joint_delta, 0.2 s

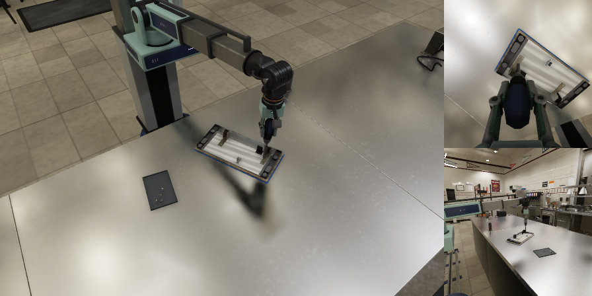R joints -4 96 165 165 0 -95 32, 836 55 923, 1 -1 -100, -48 -88 0, 30. Torso joints 580. Base. Camera 1359 -471 1647, -56 36 -74, 55 84 -1

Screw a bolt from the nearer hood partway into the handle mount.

R501501501501504496374471
